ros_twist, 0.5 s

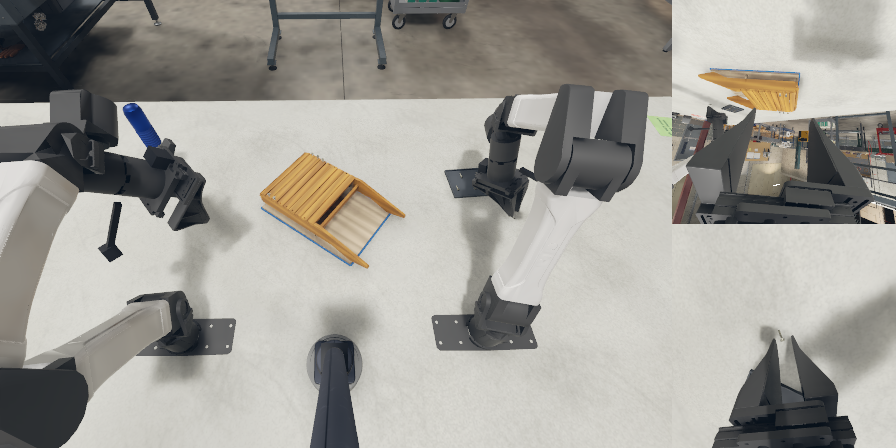R 337 -440 792, -20 -26 -94, -63 77 -7, 20. L 247 256 940, 45 -48 -75, 75 66 3, 70. Camera -90 -1 1392, 55 -1 -84, -2 -100 0

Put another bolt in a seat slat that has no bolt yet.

right_twist: {linear: {x: 0.017, y: -0.004, z: -0.006}, angular: {x: -0.02, y: 0.09, z: 0.28}}
right_gripper: {position: 0.020}
left_twist: {linear: {x: 0.000, y: 0.000, z: 0.000}, angular: {x: 0.00, y: 0.00, z: 0.00}}
left_gripper: {position: 0.070}
